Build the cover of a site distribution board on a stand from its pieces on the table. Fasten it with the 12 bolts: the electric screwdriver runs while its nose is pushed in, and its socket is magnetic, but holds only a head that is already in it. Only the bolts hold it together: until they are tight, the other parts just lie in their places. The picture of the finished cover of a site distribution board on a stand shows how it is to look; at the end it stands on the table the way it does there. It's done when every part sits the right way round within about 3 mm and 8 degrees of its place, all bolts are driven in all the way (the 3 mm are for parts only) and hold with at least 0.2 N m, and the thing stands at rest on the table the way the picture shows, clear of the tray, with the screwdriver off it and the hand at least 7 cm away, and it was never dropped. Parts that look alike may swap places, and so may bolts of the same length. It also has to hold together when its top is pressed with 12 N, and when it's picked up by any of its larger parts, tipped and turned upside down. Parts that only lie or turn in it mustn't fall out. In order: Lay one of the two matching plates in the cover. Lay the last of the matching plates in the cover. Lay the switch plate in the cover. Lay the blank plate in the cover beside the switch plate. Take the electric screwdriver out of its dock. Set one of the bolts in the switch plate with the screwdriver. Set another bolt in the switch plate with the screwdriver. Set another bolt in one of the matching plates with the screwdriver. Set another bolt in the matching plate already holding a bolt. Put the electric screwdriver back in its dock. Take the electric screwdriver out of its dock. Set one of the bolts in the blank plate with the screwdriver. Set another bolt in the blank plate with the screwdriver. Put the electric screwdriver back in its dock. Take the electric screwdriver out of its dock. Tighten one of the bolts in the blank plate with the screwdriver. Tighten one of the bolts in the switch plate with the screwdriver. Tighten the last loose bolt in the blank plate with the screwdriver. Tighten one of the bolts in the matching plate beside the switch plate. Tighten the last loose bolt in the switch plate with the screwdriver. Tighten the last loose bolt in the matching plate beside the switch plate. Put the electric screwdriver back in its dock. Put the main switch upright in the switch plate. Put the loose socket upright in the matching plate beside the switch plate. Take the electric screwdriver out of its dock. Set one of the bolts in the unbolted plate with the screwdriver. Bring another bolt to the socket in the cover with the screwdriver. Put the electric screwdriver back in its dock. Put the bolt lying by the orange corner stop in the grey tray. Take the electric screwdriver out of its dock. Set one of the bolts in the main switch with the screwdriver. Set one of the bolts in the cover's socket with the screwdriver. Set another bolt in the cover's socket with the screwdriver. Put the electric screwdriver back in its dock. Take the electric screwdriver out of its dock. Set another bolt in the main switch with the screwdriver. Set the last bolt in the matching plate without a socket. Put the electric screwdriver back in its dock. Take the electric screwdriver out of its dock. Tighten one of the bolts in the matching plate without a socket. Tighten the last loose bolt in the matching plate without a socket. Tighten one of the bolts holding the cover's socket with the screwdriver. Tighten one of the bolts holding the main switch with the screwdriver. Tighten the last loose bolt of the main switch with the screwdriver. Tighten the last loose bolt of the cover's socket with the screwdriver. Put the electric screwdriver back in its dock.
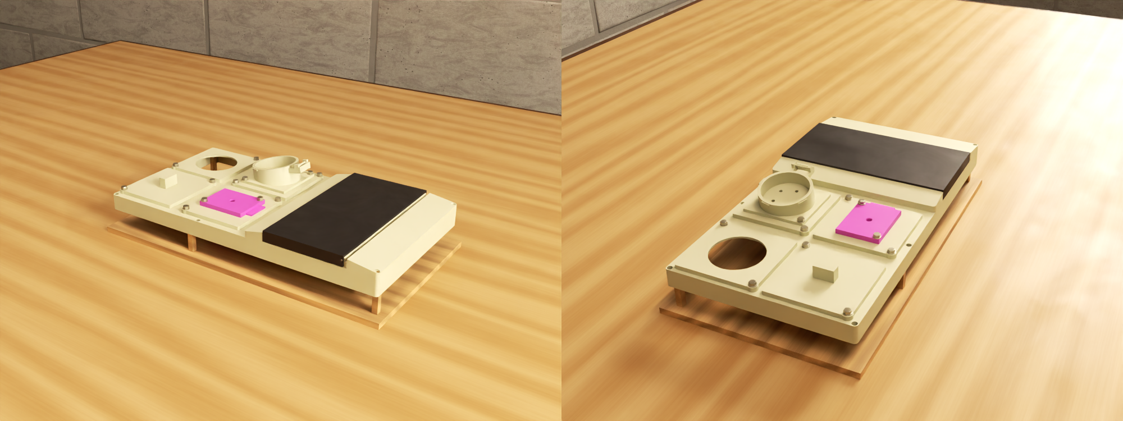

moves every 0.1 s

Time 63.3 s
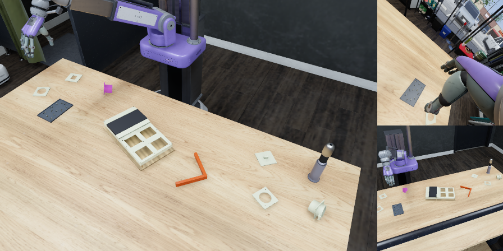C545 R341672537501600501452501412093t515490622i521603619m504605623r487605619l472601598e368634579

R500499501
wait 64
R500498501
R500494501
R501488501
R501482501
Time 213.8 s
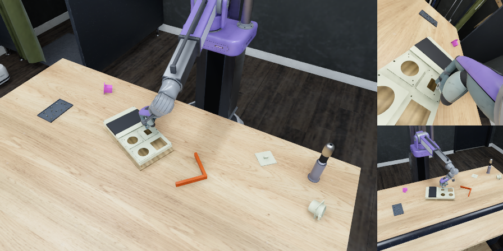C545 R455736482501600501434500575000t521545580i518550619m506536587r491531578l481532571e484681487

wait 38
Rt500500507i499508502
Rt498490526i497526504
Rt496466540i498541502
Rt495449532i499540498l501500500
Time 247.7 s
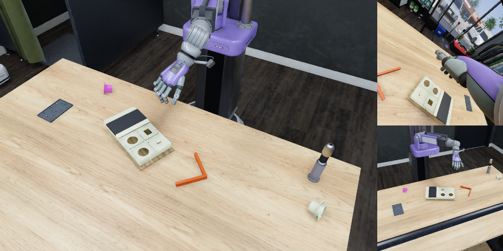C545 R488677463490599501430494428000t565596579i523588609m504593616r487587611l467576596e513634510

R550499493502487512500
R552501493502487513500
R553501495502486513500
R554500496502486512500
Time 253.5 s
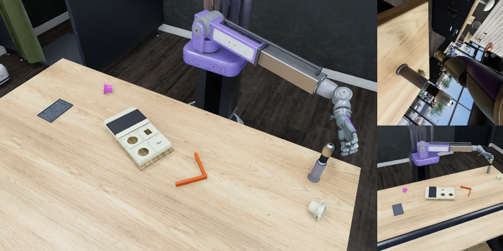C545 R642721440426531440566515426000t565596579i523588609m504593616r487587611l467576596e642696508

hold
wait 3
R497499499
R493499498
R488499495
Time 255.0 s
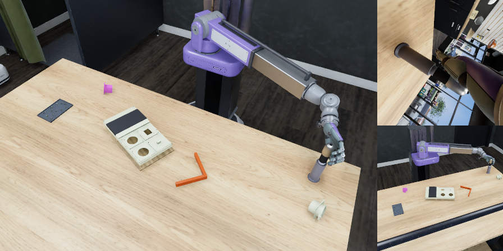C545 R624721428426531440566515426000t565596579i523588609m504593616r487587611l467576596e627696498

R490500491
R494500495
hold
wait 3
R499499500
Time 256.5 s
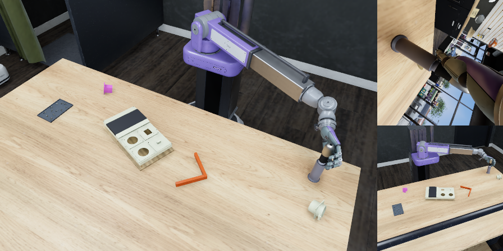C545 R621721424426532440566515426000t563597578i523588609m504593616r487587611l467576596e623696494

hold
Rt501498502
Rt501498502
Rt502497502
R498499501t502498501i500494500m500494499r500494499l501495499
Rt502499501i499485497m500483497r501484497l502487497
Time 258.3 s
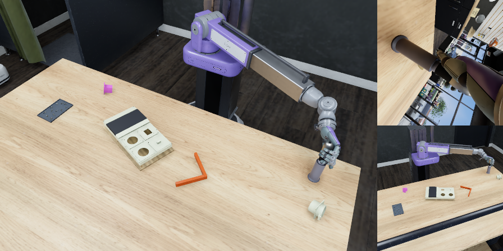C545 R620721424426532441566515426000t562598578i522562602m505544591r489541587l472543580e623696494

R498499501i500496497l500499499
Ri500495497m500499497r500499498l500499499
Ri500495496m500498496r500499497
Ri500496496l500499499
Ri500496497m500498496r500498496l500499498
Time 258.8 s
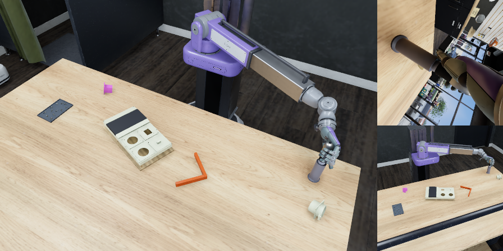C545 R620721424426532441566515426000t563598578i522557598m505544590r489541585l472542579e623696494

Ri500497497m500498496
R499498502i500497497m500498496
R499496502i500497497m500498496r500498496l500499498
R499492502i500497497m500498496
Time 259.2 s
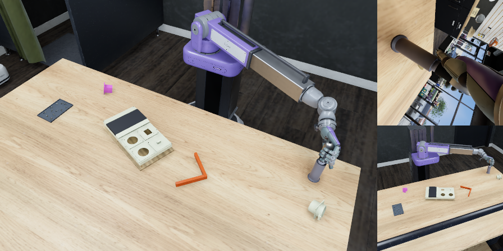C545 R620721424426532441566515426000t563598577i522556597m505543588r489540584l472542577e623696494

R498488502i500497497m500498496
R499481502i500497497m500498496r500499496l500499498
R500475501i500497497m500498496r500499496
R500470501i500497497m500498496
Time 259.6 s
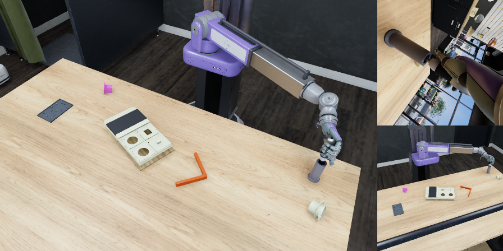C545 R620714424426531440566515426000t564596579i522553594m505541586r489539582l472541576e623690494

R500466501i500497497m500498496l500499498
R500464501i499497497m500498495r500499496
R500463501i499497496
R499466501
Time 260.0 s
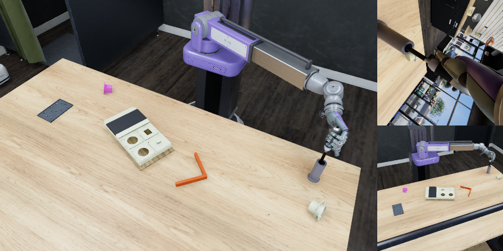C545 R620700424426531440566515427000t565596579i522551593m505539585r489538581l472540575e623678494

R498470501r500499496
R499477501i500497496
R500485501
R500491501
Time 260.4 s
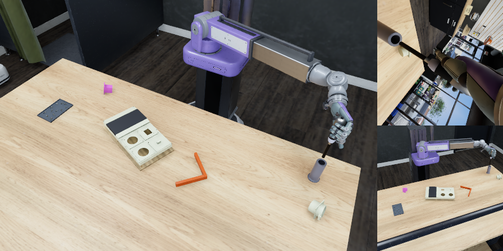C545 R620691424426531440566515427000t565596579i522550591m505539585r489538580l472540575e623670494

Rm500498495r500499496
hold
Rl500499498
Ri500497496
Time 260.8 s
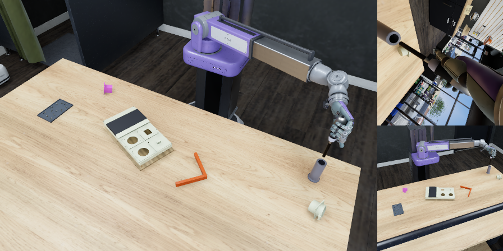C545 R620690424426531440566515427000t565596579i522549591m505539584r489537580l472540575e623669494

hold
Rr500499496
hold
hold
R499498501501500499500
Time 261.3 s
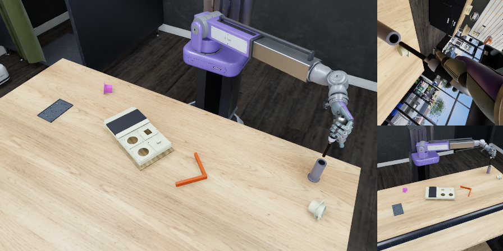C545 R620690424426531440566515427000t565596579i522549591m505538584r489537580l472540575e623669494

hold
Rr500499496
R500499501
hold
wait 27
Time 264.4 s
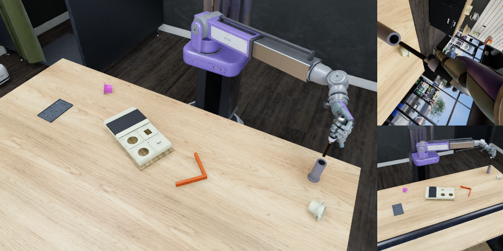C545 R620690424426532440566515427000t565596579i522549591m505538584r489537580l472540574e623669494

B500497500
B500486500
B500472500
B500459501
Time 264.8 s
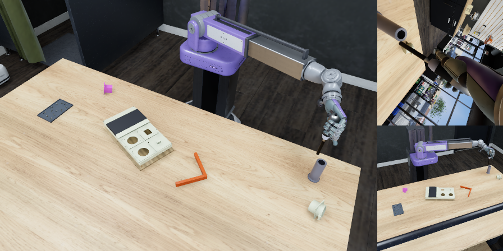C545 R613690428426532440566515427000t565596579i522549591m505538584r489537580l472540574e617669497

B500449501
B501443500
B501441500
B500442501
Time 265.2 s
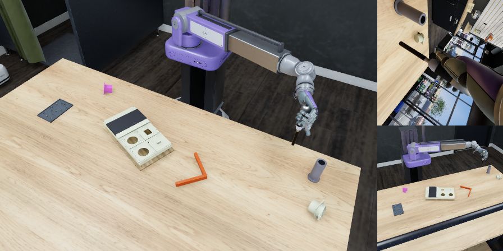C545 R591690440427532440566515427000t565596579i522549591m505538584r489537580l472540574e597669508

B500449501
B500459500
B500472500
B500487500
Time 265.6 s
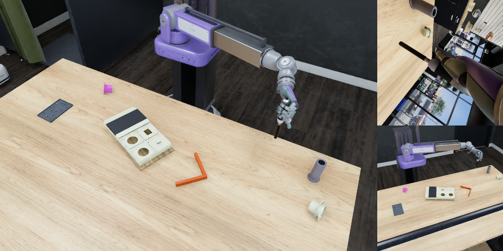C545 R578690448427532440567515427000t565596579i522549591m505538584r489537580l472540574e582669517

hold
hold
hold
hold
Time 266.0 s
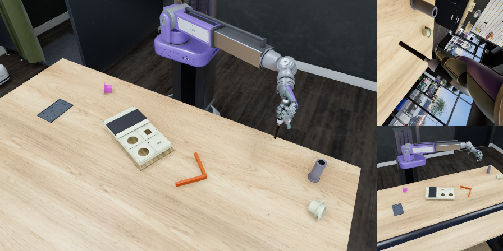C545 R578690447427532440566515427000t565596579i522549591m505538584r489537580l472540574e581669517

hold
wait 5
R499498501
R498497501
R496495501501500500500
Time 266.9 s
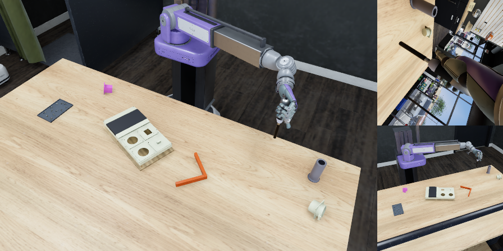C545 R578690447427532440566515427000t565596579i522549591m505538584r489537580l472540574e580669517

R490494499502501500500
R481494497502502500500
R470494494502503500500
R460494491501504499500
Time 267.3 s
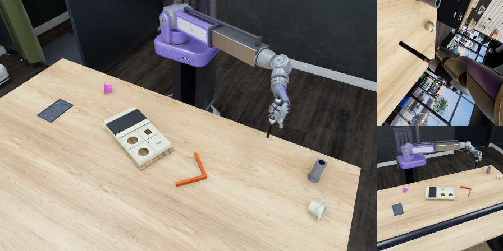C545 R568688445425533443564518425000t565596579i522549591m505538584r489537580l472540574e575666515

R453496488501505499500
R448497486501506500500
R446498486500506500500
R446498489500506500500
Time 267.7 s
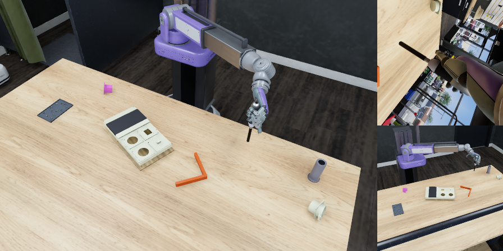C545 R546687440420533450558518420000t565596579i522549591m505538584r489537580l472540574e559665509

R446498492500507500500
R446497493500507500500
R446497494500506500500
R446498495500506500500
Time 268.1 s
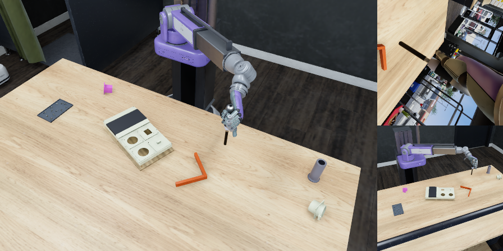C545 R522687437416533458550518415000t565596579i522549590m505538584r489537580l472540574e543665504

R447500497500507500500
R447502498500507500500
R446502499500506500500
R446502501500506499500
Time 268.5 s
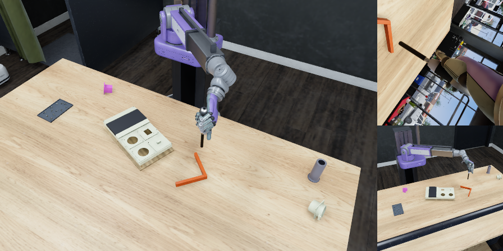C545 R499689436412533466542518411000t565596579i522548590m505538584r489537580l472540574e526666501

R447504504500506499500
R447506505500507500500
R447507507500507500500
R448506508500506500500
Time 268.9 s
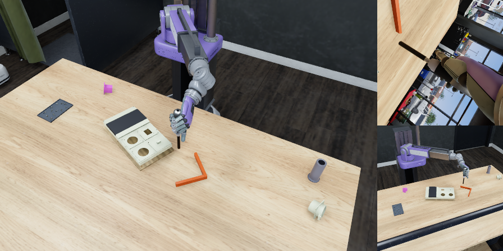C545 R477692438409533474533518407000t565596579i522548590m505538584r489537580l472540574e510669501

R449506510500506500500
R450506511500507500500
R450506512500507500500
R450505513500506500500
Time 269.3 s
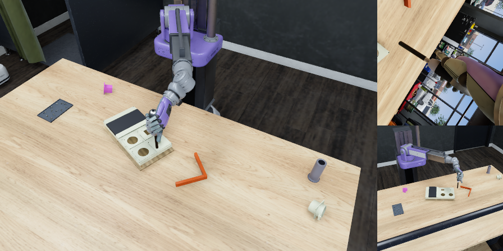C545 R455695442407533483524518405000t565596579i522548590m505538584r489537580l472540574e494672502

R450506515500506499500
R449506517500507499500
R449507518500507500500
R450507518500507500500
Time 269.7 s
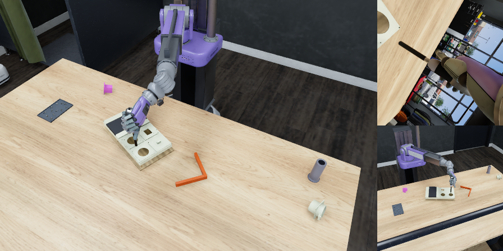C545 R433699449406533492515518403000t565596579i522548590m505538584r489537580l472540574e478675505

R450507520500507500500
R450506522500507500500
R451505524500506500500
R451504525500506499500
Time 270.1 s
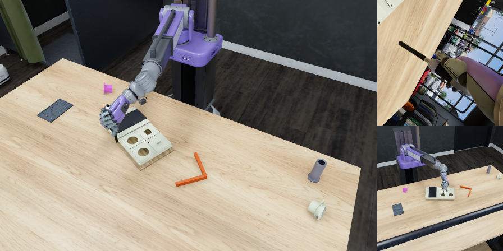C545 R411702459406533501505518402000t565596579i522548590m505538584r489537580l472540574e462678510

R451504526500507499500m500499495
R453503526500507500500
R454504527500507500500i500498496
R456504528500507500500
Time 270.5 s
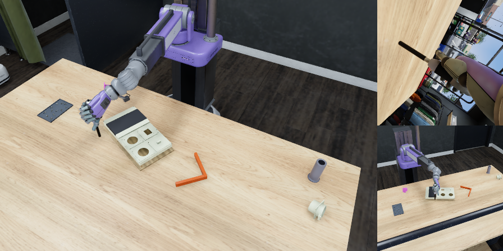C545 R391704470406533510496518402000t565596579i522548590m505538584r489537580l472540574e447680516

R457504530500507500500
R458503533500507499500r500499496
R459502534500507499500
R459503536500507500500
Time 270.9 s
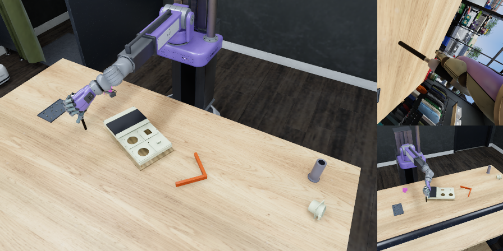C545 R373706484408533520486518403000t565596579i522548590m505538584r489537580l472540574e433682523

R460503537500507500500
R461503539500507500500
R463503540500507500500
R465504540500507500500
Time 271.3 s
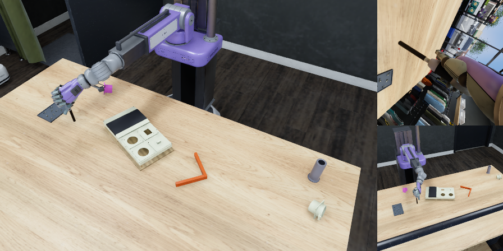C545 R357708501410533529476518405000t565596579i522548590m505538584r489537580l472540574e421684533

R465504540500507499500
R465505539500506499500
R468507534499505500500
R472509527499504500500
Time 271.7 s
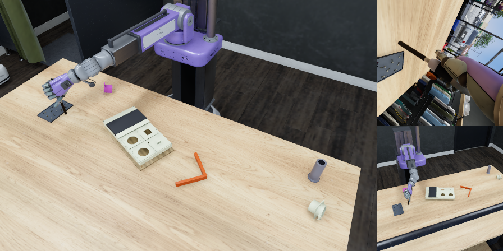C545 R342712516413533536468518407000t565596579i522548590m505538584r489537580l472540574e410686544

R478509518500503500500i500498496
R486509510
R493508505500501500500
R497505502
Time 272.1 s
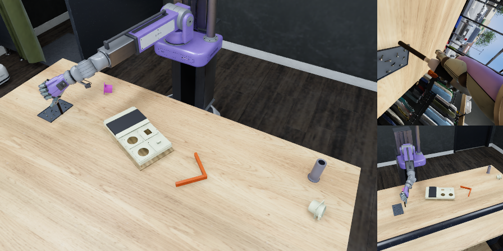C545 R337716520414533538466518408000t565596579i522548589m505538584r489537580l472540574e404690547

hold
hold
hold
hold
hold
hold
hold
hold
hold
hold
Rm500499495
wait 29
R500499502
R499499506
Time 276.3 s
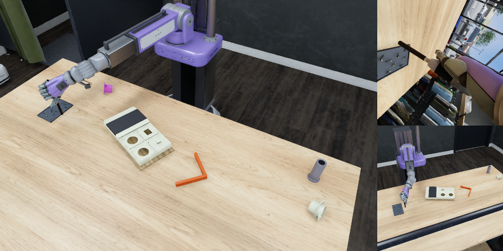C545 R336717520414533538466518408000t565596579i522548589m505538583r489537580l472540574e404691547

R497500512
R494502520
R492503526
R491503529
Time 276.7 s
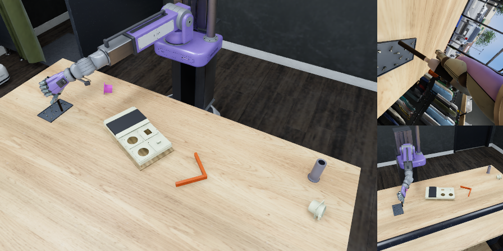C545 R334718529414533538466518408000t565596579i522548589m505538583r489537580l472540574e402692553

R491503530
R493505527
R495506522
R497506514
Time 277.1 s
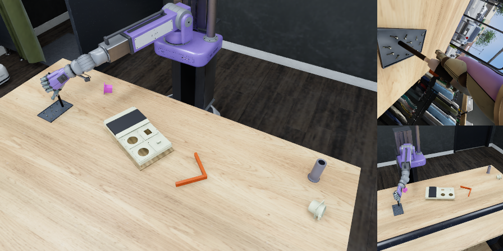C545 R331721539414533538466518408000t565596579i522548589m505538583r489536580l472540574e400694563

R498504508
R500502503
hold
hold
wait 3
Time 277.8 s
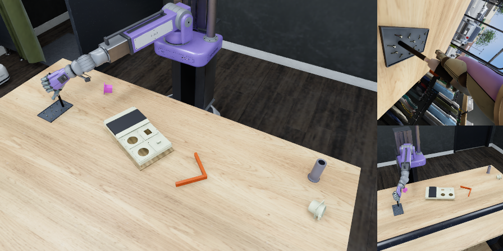C545 R330722540414533538466518408000t565596579i522548589m505538583r489536580l472540574e400695565

hold
R500499501
R500500501
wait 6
R501499500
R501500500
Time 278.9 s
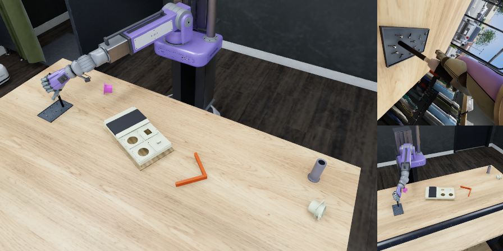C545 R330722540414533538466518408000t565596579i522548589m505538583r489536580l472540574e400696565

hold
R500499501
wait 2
R500498501
R501495501
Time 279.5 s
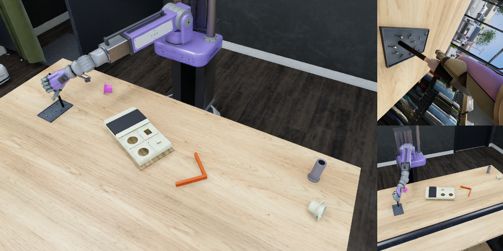C545 R330722540414533538466518408000t565596579i522548589m505538583r489536580l472540574e400696565

R502491500499497500500
R503489500499494500500
R504490500500490500500
R505494499500487500500
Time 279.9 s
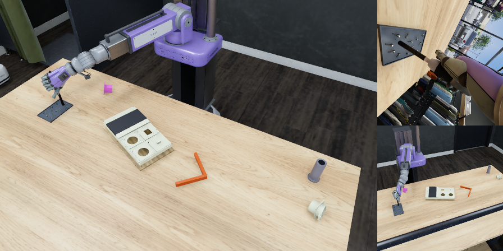C545 R331719539411533531474518405000t565596579i522548589m505538583r489536580l472540574e400693568

R506496499499485500500
R507497499499483500500
R506497500499483500500
R506497500500484500500i500498496
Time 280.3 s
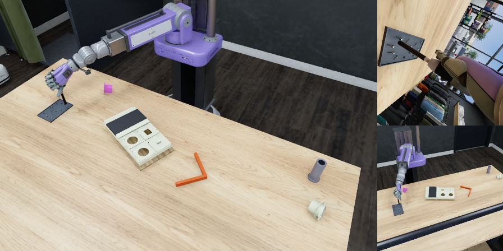C545 R334718538406533509497517401000t565596579i522548589m505538583r489536579l472540574e400693577

R506498499500484500500
R506498498499484500500
R504498499499486499500
R503498499500490499500
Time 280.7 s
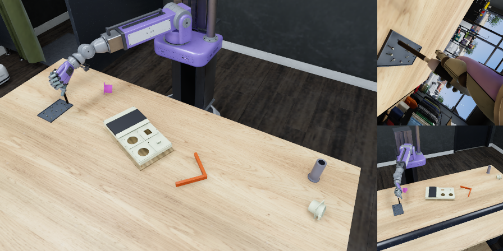C545 R336718536406533488518516403000t565596579i522548589m505538583r489536579l472540574e397692584

R502498499500494500500
R501499500499497500500
hold
R501499501500499499500
